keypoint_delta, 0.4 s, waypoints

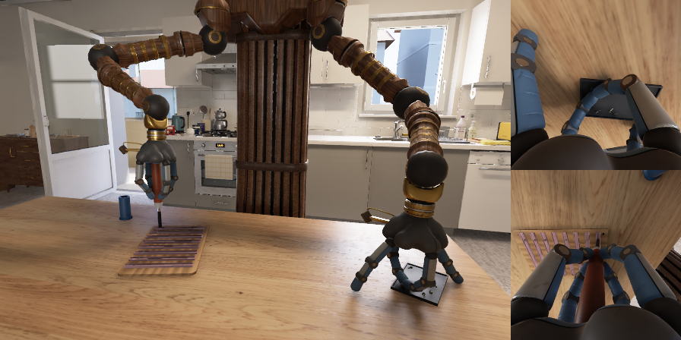R -324 273 928, -3 100 -5, 69 5 72, 22, tips 0 -20 179, 21 1 178, 0 22 178, -21 1 178. L 361 403 617, -5 100 -1, -15 0 99, 0, tips 0 7 162, 126 0 172, 0 -8 162, -141 0 162. Base. Camera 408, 0 20 98, 100 -1 0

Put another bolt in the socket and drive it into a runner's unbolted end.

R502499501509501511489500490t499529481i458501468m500460470r539500470 L501502501494500499494500499t500498499i501500500m500503498r505500504 B500500500
